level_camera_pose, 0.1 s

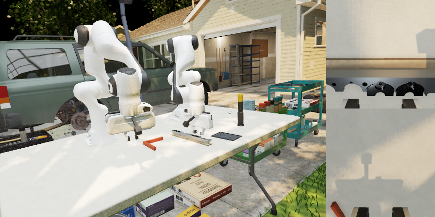R -151 287 922, -5 99 13, -92 1 -39, 24. L 173 392 1267, 0 100 -1, -61 1 79, 44. Camera 447, -1 19 98, 100 8 0
R462572481495599513408501461024 L543598567500600499439501579044

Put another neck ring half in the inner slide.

L544589570496600499439498579046
